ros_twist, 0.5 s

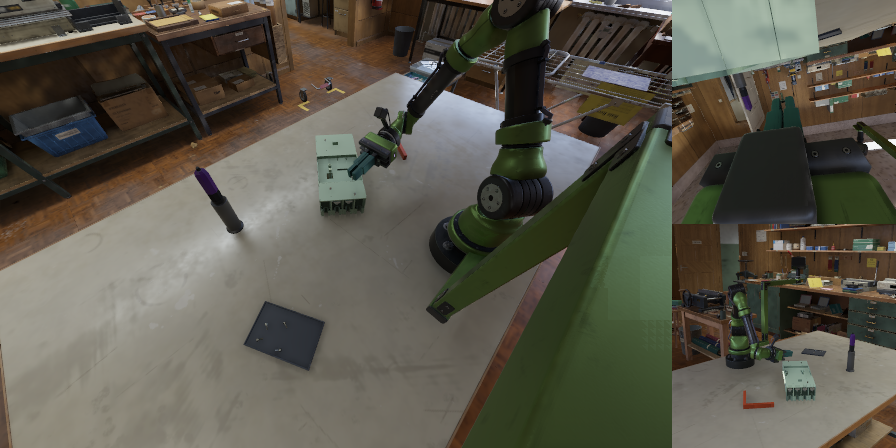R 320 90 129, 0 97 -24, -100 1 2, 6. Camera 31 449 536, 41 -41 -81, -71 -71 0

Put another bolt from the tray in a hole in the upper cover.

twist: {linear: {x: 0.001, y: -0.013, z: -0.056}, angular: {x: 0.06, y: 0.02, z: 0.00}}
gripper: {position: 0.000}
